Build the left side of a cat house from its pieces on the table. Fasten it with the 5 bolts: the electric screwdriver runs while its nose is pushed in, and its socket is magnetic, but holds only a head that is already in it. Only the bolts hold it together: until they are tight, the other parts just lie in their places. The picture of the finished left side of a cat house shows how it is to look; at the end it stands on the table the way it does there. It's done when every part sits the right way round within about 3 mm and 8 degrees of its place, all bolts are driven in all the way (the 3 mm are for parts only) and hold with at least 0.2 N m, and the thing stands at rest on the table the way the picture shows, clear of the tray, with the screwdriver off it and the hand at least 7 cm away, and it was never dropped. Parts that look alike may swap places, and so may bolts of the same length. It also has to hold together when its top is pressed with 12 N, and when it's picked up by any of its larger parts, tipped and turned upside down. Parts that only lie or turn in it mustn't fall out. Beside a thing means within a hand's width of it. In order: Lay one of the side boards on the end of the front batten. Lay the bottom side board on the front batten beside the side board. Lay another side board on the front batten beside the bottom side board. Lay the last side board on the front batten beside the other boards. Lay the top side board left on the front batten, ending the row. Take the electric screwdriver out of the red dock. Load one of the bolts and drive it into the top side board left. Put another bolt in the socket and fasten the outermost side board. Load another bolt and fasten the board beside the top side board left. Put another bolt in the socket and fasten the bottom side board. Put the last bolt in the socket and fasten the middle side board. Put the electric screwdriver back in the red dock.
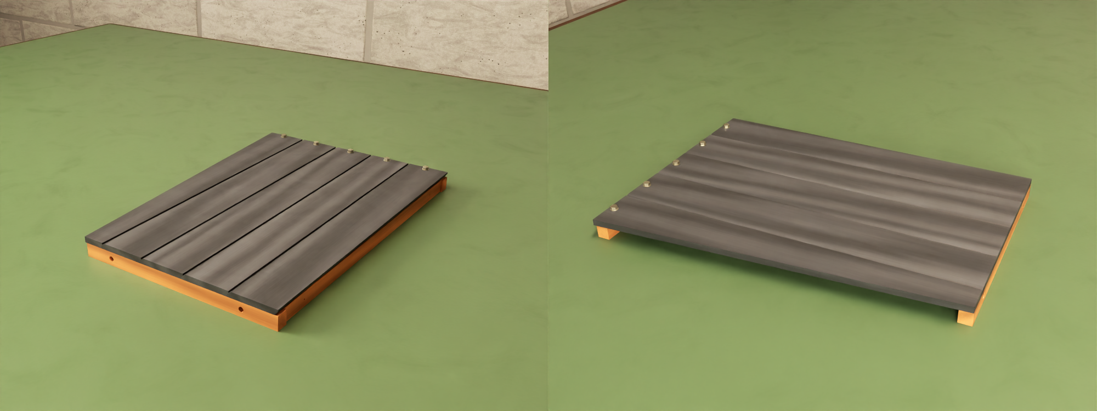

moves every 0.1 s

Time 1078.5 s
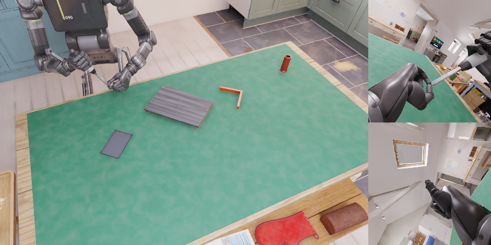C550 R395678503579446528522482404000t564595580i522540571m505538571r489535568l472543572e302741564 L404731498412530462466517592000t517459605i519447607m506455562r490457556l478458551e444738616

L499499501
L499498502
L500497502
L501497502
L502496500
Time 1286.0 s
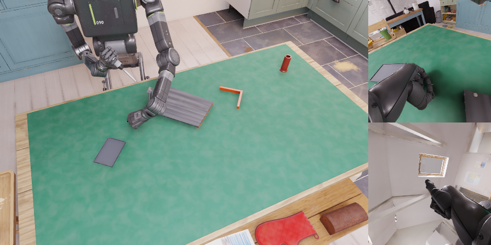C550 R420685525571437532500455411000t564596580i522538569m505537569r489534567l472542572e347743594 L438770474494594533598500518000t518459605i520447607m507455563r490457556l478458551e480715533

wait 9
Lt502487491
hold
hold
hold
L500498501
L500495500501499501500
L500490501502496502500
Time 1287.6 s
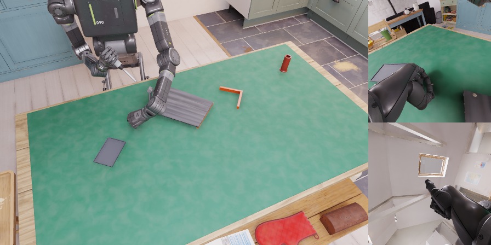C550 R420685525571437532500455411000t564596580i522538569m505537569r489534567l472542572e347743594 L438768474493594534598501519000t518459605i519447607m507455563r490457556l478458551e480715533

L501481502503491504500
L503473506505486507500
L506470510507481510500
L508472516509478512500
L511477522510476513500
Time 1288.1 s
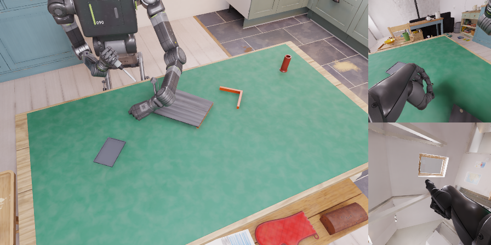C550 R420685525571437532500455411000t564596580i522538569m505537569r489534567l472542572e347743594 L440755478469587538588511547000t518459605i519447607m507455563r490457556l478458551e488720543

L513480527510476514500
L515483531510476513500
L516485534510476513500
L515487536510476513500
L513488537510476513500
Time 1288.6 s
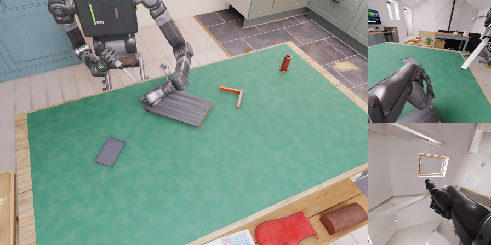C550 R420685525571437532500455411000t564596580i522538569m505537569r489534567l472542572e347743594 L447747494436570531557517581000t518459605i519447607m507455563r490457556l478458551e499729570

L507486532509477513500
L500486525508479512500
L496488516507484509500
L495492508505490506500
L497495502
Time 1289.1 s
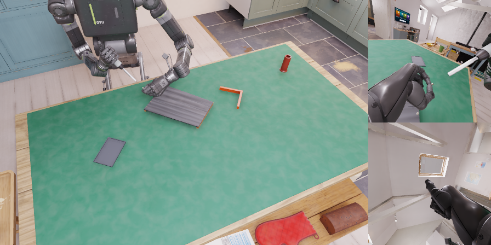C550 R420685525571437532500455411000t564596580i522538569m505537569r489534567l472542572e347743594 L447740503419556517529513595000t518459605i519447607m507455562r490457556l478458551e500732593

L498498499501499501500
hold
hold
L499500500
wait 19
Lt503487491
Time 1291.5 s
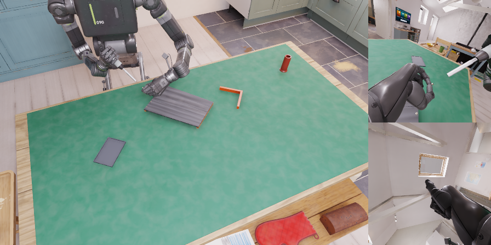C550 R420685525571437532500455411000t564596580i522538569m505537569r489534567l472542572e347743594 L447740503419556517529513595000t518459605i519447607m507455562r490457556l478458551e500732594

hold
hold
hold
hold
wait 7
L498498500497496501500
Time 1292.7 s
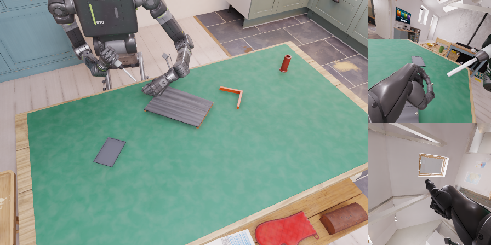C550 R420685525571437532500455411000t564596580i522538569m505537569r489534567l472542572e347743594 L447740503419556517529513595000t519459605i520447607m507455562r490457556l478458551e500732594

L496495501492491503500
L493492504486485505500
L490490506482481506500
L489489506481479507500
L489489505481479507500
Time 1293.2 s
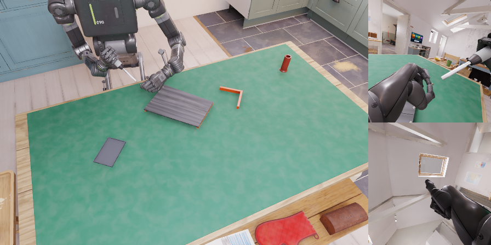C550 R420685525571437532500455411000t564596580i522538569m505537569r489534567l472542572e347743594 L444736503414548483502537593000t519459605i520447607m507455562r490457556l478458551e487737611

L491491504486484506500
L492493502492491503500
L495495500497496501500
L497497499499499501500
hold
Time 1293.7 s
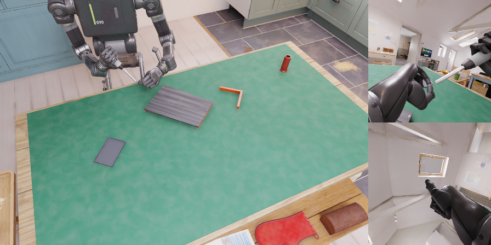C550 R420685525571437532500455411000t564596580i522538569m505537569r489534567l472542572e347743594 L441732504416540463485549586000t519459605i520447607m507455562r490457556l478458551e474738619

hold
hold
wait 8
Li502511493
hold
hold
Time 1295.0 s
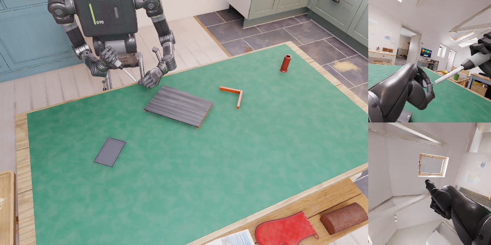C550 R420685525571437532500455411000t564596580i522538569m505537569r489534567l472542572e347743594 L441732504416540463486549586000t519459605i519447607m507455562r490457556l478458551e474739619

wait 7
Lt501486491
L498499499
L496498499
L495498499
L495498499500500499500
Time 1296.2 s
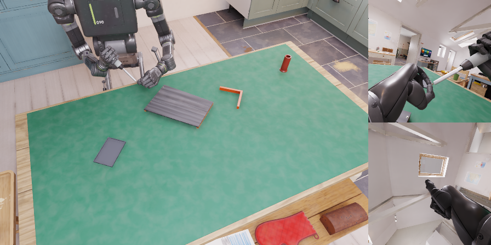C550 R420685525571437532500455411000t564596580i522538569m505537569r489534567l472542572e347743594 L440732504416540464486549586000t519459606i519447607m507455562r490457556l478458551e474739619

L496497499
L497497500
hold
hold
hold
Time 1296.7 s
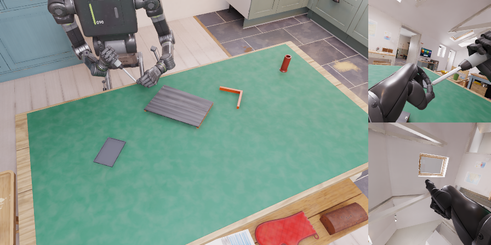C550 R420685525571437532500455411000t564596580i522538569m505537569r489534567l472542572e347743594 L439731504416540463486549586000t519459606i519447607m507455562r490457556l478458551e474739619

hold
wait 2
L499499499
L500498497
hold
L500499497500501500500
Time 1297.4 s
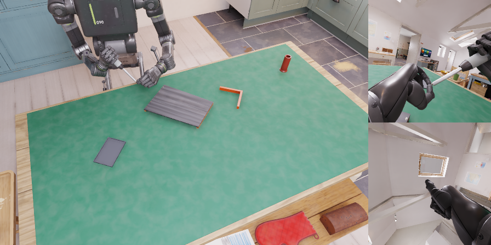C550 R420685525571437532500455411000t564596580i522538569m505537569r489534567l472542572e347743594 L439731504416540464486549586000t519459606i519447607m507455562r490457556l478458551e474739619

L499500497
L497500498
L497501499
L497501500
L498501501
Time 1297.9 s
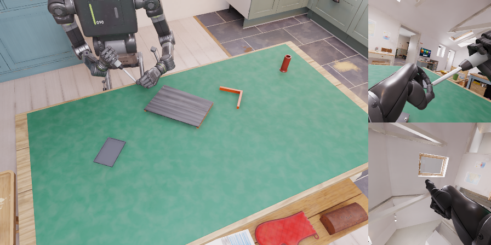C550 R420685525571437532500455411000t564596580i522538569m505537569r489534567l472542572e347743594 L439731504416540464487549586000t519459606i519447607m507455562r490457556l478458551e474739618

hold
L499499501
L500498501
L501498501
L501497500
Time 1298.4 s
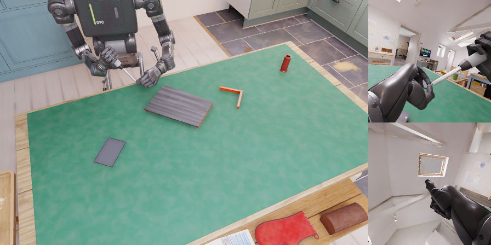C550 R420685525571437532500455411000t564596580i522538569m505537569r489534567l472542572e347743594 L439731505416540464487549586000t519459606i519447607m507455562r490457556l478458551e474739619

L501497499
L500498497
L500498496
L499499496
hold
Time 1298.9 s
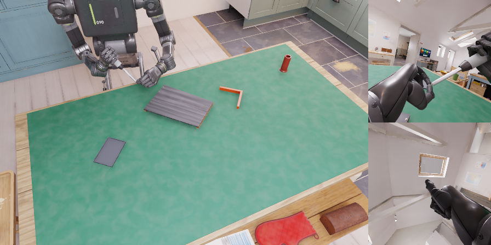C550 R420685525571437532499454411000t564596580i522538569m505537569r489534567l472542572e347743594 L439730504416540464487549586000t518459606i519447607m507455562r490457556l478458551e475739618

L497500499
L497501500501501500500
L498500500504504499500
L499500499507507497500
L500499498509509496500
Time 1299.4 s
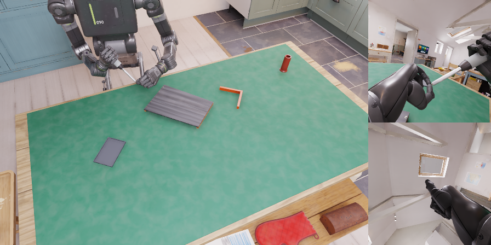C550 R420685525571437532500454411000t564596580i522538569m505537569r489534567l472542572e347743594 L439731504415544472493544590000t518459606i519447607m507455562r490457556l478458551e478738616

L500499498510510496500
L500499498510510496500
L499499499509510496500
L499499499509510497500
L499498499508509497500
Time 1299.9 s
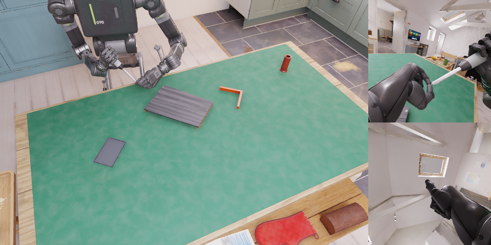C550 R420685525571437532500455411000t564596580i522538569m505537569r489534567l472542572e347743594 L439731505415552495512529595000t518459606i519447607m507455562r490457556l478458551e491736606

L500498498505505498500
hold
hold
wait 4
L499500499501501500500
L498501499504504498500
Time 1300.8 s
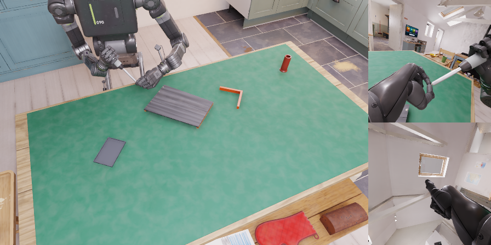C550 R420685525571437532500454411000t564596580i522538569m505537569r489534567l472542572e347743594 L439731505415553499515526595000t518459606i519447607m507455562r490457556l478458551e494735603

L498502498507507497500
L499501498509509496500
L499500498510509496500
L499500499510509496500
L498500499509510496500
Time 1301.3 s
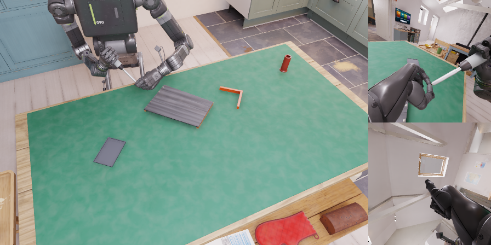C550 R420685525571437532500455411000t564596580i522538569m505537569r489534567l472542572e347743594 L439732505419556519530511595000t518459606i519447607m507455562r490457556l478458551e500732593

L498500498509510497500
L499500497509509497500
L499500498506506498500
hold
hold
